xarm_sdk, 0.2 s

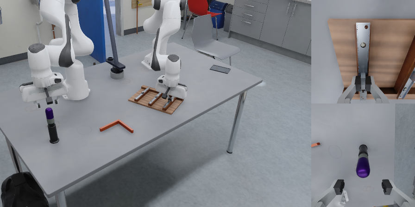R 402 -681 232, 1 0 -100, -23 -97 0, 70. L 526 36 46, 0 1 -100, -94 -35 0, 7. Camera 1582 -1088 986, -61 58 -54, 67 74 4
right.set_servo_cartesian([401.8, -681.3, 232.1, -180.0, -0.7, -13.0])
right.set_gripper_position(745)
left.set_servo_cartesian([526.1, 36.1, 46.3, -179.9, 0.4, -69.4])
left.set_gripper_position(73)

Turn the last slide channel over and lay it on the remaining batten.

right.set_servo_cartesian([401.7, -681.2, 232.4, -179.9, -0.7, -13.0])
left.set_servo_cartesian([527.0, 37.2, 45.8, -179.9, 0.4, -69.4])
left.set_gripper_position(0)
